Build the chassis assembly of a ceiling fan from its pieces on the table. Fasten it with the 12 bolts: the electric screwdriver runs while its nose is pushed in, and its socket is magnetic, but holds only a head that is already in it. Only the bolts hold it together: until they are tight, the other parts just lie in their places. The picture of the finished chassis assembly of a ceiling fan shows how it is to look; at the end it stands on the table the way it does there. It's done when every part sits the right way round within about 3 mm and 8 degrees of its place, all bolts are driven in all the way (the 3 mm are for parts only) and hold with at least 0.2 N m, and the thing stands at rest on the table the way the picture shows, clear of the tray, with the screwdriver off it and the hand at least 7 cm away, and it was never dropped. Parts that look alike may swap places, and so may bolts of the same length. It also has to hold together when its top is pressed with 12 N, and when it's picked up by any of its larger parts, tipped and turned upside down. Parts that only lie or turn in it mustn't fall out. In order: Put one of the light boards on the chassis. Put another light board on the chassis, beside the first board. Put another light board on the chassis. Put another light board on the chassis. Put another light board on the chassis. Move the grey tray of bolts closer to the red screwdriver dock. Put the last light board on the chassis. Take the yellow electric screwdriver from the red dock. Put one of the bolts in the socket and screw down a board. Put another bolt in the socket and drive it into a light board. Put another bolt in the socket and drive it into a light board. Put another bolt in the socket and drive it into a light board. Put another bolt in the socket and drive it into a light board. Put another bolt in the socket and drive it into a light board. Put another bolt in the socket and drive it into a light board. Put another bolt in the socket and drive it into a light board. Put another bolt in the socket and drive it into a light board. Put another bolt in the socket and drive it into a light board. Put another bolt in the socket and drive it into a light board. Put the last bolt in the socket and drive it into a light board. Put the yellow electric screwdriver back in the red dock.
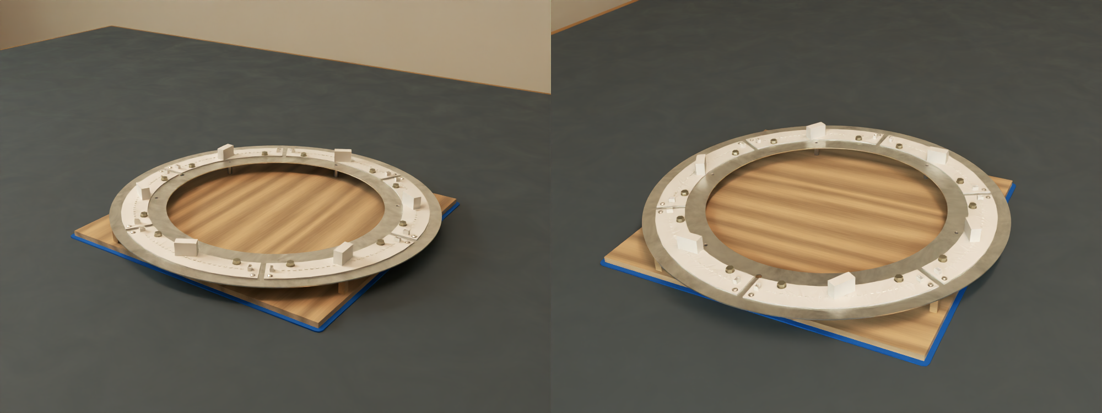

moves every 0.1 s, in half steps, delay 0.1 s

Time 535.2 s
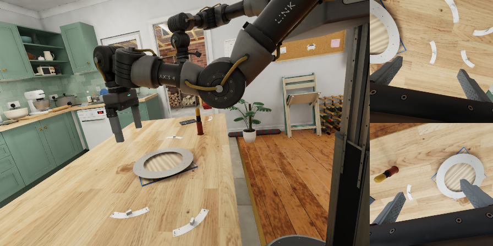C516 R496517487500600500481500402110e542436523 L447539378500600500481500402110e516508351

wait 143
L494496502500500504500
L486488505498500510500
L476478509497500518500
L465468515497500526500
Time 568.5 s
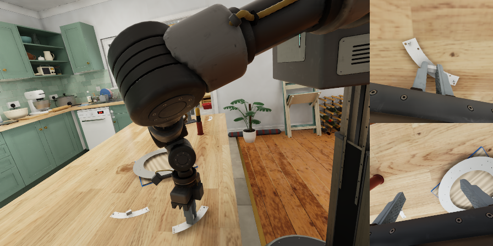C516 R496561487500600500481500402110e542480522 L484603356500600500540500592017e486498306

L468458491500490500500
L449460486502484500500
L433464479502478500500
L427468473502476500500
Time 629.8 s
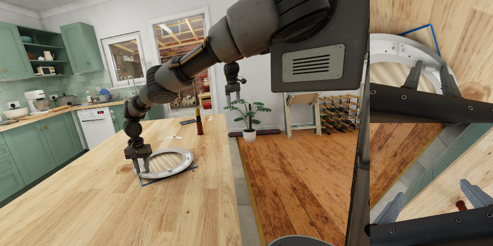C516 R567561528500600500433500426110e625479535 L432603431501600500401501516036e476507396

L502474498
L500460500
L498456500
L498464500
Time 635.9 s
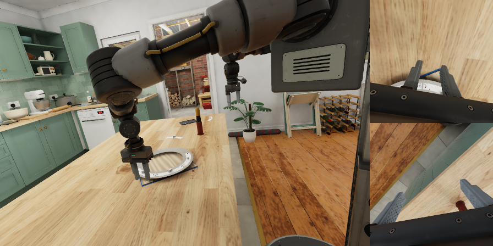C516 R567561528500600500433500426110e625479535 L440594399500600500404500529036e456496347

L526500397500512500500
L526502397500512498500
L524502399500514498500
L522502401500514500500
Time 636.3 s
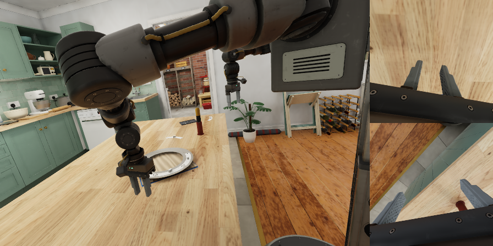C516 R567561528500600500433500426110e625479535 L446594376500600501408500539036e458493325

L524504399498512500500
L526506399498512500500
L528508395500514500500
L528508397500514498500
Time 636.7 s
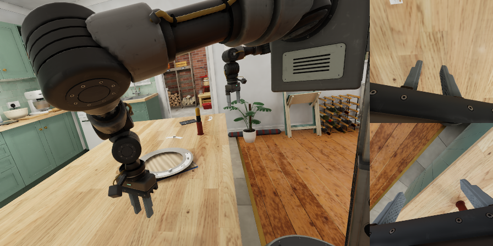C516 R567561528500600500433500426110e625479535 L451595354500600500412500548036e464491306

L526506397500512498500
L528504397500512500500
L528504397500512500500
L526504401500512500500
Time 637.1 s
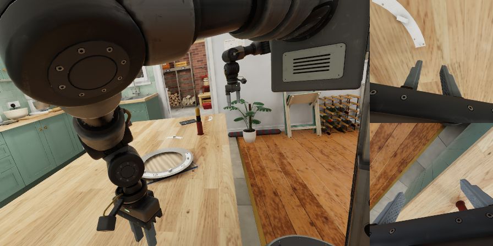C516 R567561528500600500433500426110e625479535 L458597329500600500418500557036e476485285

L521504417500510500500
L517500439500508500500
L507498464
L503498484
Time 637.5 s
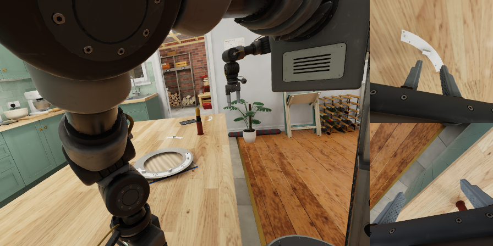C516 R567560528500600500433500426110e625479535 L462597312500600500422500563036e482481277

hold
hold
hold
hold
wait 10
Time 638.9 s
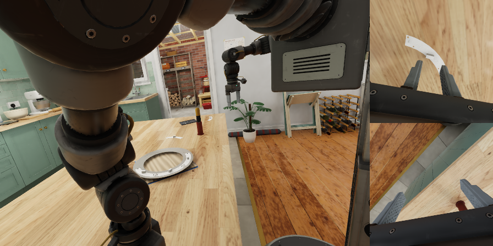C516 R567560528500600500433500426110e625479535 L462597311500600500422500563036e483481277

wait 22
L500504498500502500500
L500516494
L500530490500504500500
L500542488
L500542490500502500500
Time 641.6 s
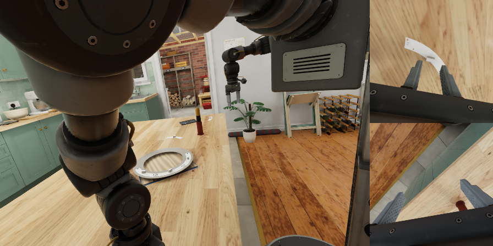C516 R567560528500600500433500426110e625479535 L462602310500600500424500564036e481483279

L502532494500502500500
L502518500
hold
L500502500
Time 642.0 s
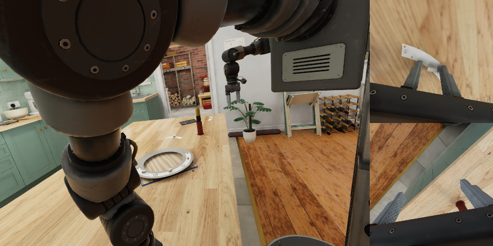C516 R567560528500600500433500426110e625479535 L463608309501600500424501565036e479485281

hold
L500500500
hold
hold
hold
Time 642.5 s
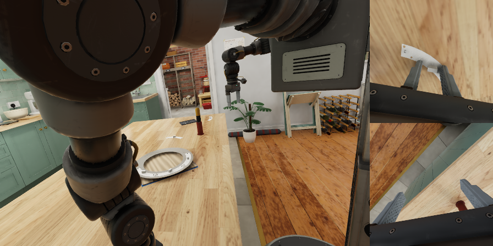C516 R567560528500600500433500426110e625479535 L462608309500600500424500565036e479486281

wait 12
L500500500500500500464
hold
hold
hold
hold
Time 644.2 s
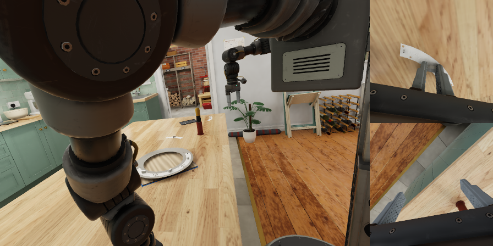C516 R567560528500600500433500426110e625479535 L462608309500600500424500565017e479486281

hold
R502504496500494500500 L500496500
R509512486500482500500e504494500 L500490500
R519522473500464500500e508482502 L498480500
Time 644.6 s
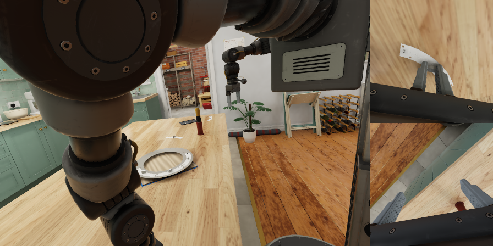C516 R567561527500600500435500424110e625480535 L462608309500600500424500565017e479485281

R530536457500440502500e508474502 L496468498e513484483
R540544444500424500500e510488500 L493458488
R543544438500420500500 L481458467e523472475
R539546440500428500500e506522500 L470468447
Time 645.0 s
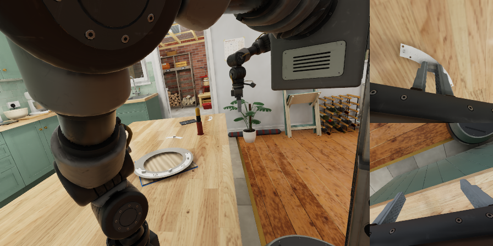C516 R574569517500600501477501403110e626476535 L461600307500600500424500565017e482481278

R528534453500446500500 L459472428500498500500e529488473
R513516473500466500500 L449476418
R507510486498484500500 L452482412500498500500
L452480414
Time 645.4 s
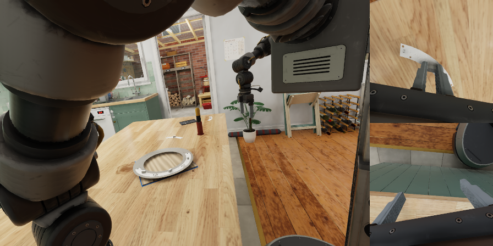C516 R579576508500600500514500401110e627481535 L450594288500600500423500564017e488477272

L453480418
L453480416500498502500
L455484418
L461488428
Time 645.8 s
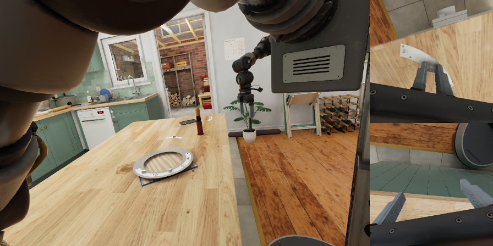C516 R579576509500600500514500401110e627481535 L441590272500600501423499563017e487477272

L472490445
L485492467
L495496486
hold
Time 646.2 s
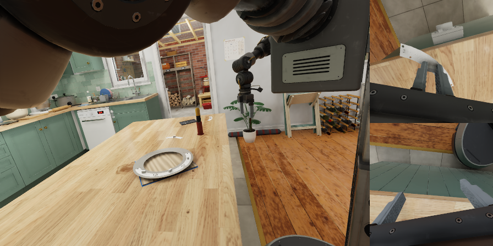C516 R579576509500600500514500401110e627481535 L436588262500600501423499563017e485479274

L502500500
hold
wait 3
B500500499
R504500500 L498500504 B500500495
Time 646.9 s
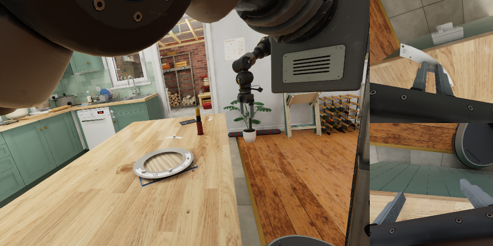C516 R579576509500600500514500401110e627481535 L436588262500600500423499563017e485479274

R512500502500504500500 L489500516500502500500 B500500486
R524500505500506500500 L479500533500504500500 B500500476
R534500507500508500500 L472498547498508500500 B500500467
R538502508500508500500 L472498551498508500500 B500500460
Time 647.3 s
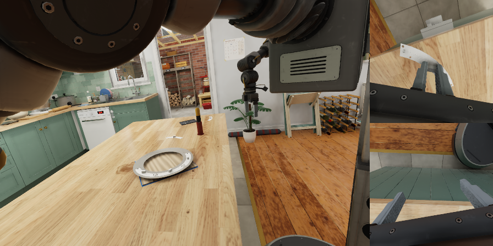C516 R592575510500600500503500400110e642481533 L425589280500600500429499571017e476481285

R536502503500506500500 L476498549500508500500 B500500452
R532500499500506500500 L478500545500506500500 B500500445
R532498497500508500500 L482500545500506500500 B500500438
R530500499500508500500 L486500545500506500500 B500500432
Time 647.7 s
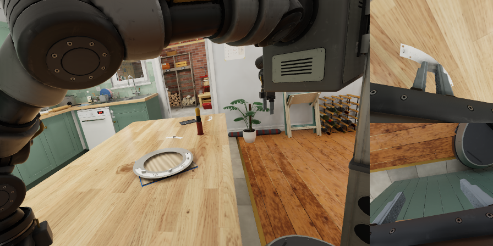C516 R621575510500600500481500402110e674481524 L407588321500600501446499584017e459484313

R528502497500506500500 L490498542498506500500 B500500428
R524502495500504500500 L493498536500506500500 B500500424
R518500495500504500500 L495498530500504500500 B500500420
R514498495 L499500522500504500500 B500500420
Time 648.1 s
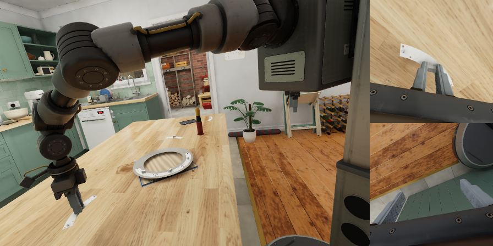C516 R651576503500600500459500409110e701481508 L399588370500600500467500595017e449485343

R508498496 L502500512 B500500420
R504500498500502500500 L502500506 B500500419
R502500498 B500500421
R498500500500500500500 L498500496 B500500424
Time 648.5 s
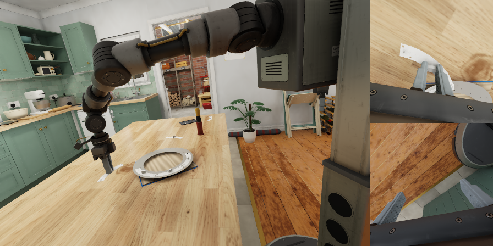C516 R681576488500600500437500423110e731481479 L403588422500600500493500600017e444486384

R496500504500498500500 L496500490500498500500 B500500427
R492500508500496500500 L495500482 B500500432
R488498509500496500500 L491500474500496500500 B500500438
R483498513500496500500 L487500467500494500500 B500500444
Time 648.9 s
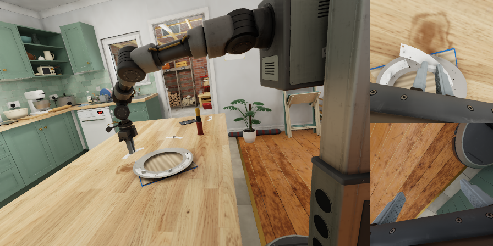C516 R703576468500600500422500438110e752481444 L418588466500600500515500599017e450486425

R483500517500496500500 L484500463502494500500 B500500451
R483500521500494500500 L482500461502494500500 B500500459
R479500523500492500500 L478498457500494500500 B500500467
R479500525500492500500 L476500455500494500500 B500500476
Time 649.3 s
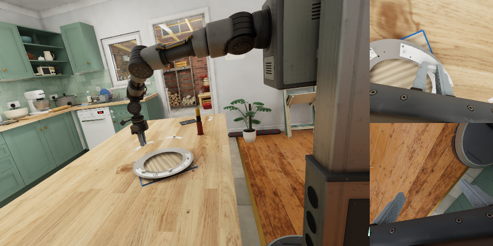C516 R709576460500600500417500445110e756481432 L425588481500600501523499597017e454484437

R479500527500492500500 L472500453500492500500 B500500486
R477498529500492500500e478492537 L472500449500492500500
R477498527500494500500 L472500451500492500500
R481498521500494500500 L480500461500494500500
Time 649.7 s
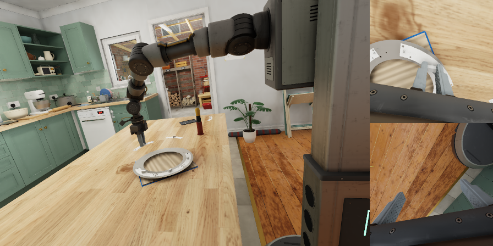C516 R708576462500600500418500443110e754481432 L423588477500600500521500598017e455481439

R490498512 L489498478
R498502504 L496498490500498500500
R500502502 L500498496
L500500498
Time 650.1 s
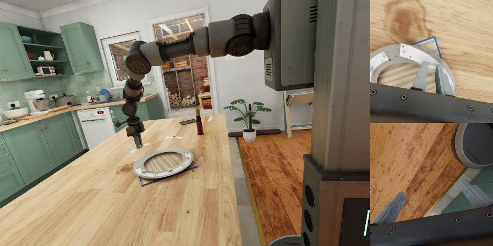C516 R705576465500600500419500441110e752481436 L421588473500600500518500598017e454480435

hold
hold
hold
hold
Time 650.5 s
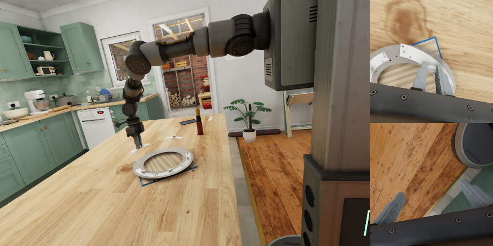C516 R705576465500600500419500441110e751481436 L420588473500600500518500598017e454480435

hold
hold
hold
B502500500
B509500500
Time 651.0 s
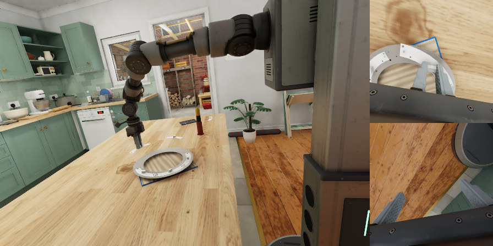C516 R705576465500600500419500441110e751481436 L420588473500600500518500598017e454480435

B518500500
B528500500
B537500499
R502502504 L502500506 B545500499
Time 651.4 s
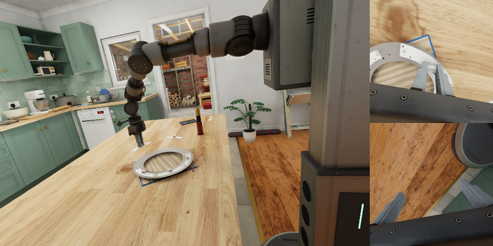C516 R707575472500600500419500441110e753481443 L422588479500600501518499598017e456480442

L502500504 B552500499
B558500500
R500502504 L500500500 B562500500
R500502502 L500500500 B565500499
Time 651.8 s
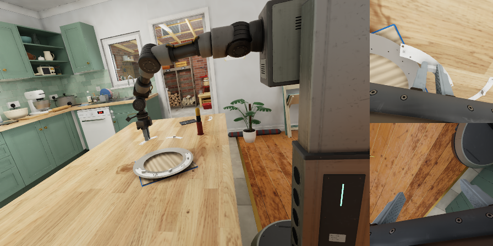C516 R712575493500600500419500441110e759481464 L428588502500600501518499598017e461480464

L500500502 B568500499
L502500502 B568500499
B567500499
B564500499
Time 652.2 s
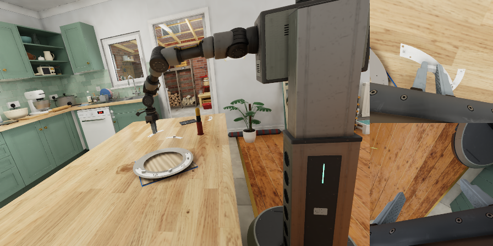C516 R719576522500600500419500441110e766481492 L435588531500600500518500598017e468480493

L498498496 B562500500
L498500496 B556500500
B549500500
B542500499
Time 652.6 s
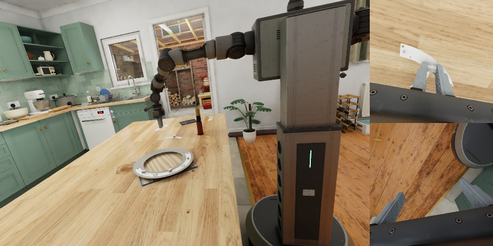C516 R727576551500600500419500442110e773481523 L442588560500600500519500598017e476480524

B535500499
B525500500
B516500500
hold
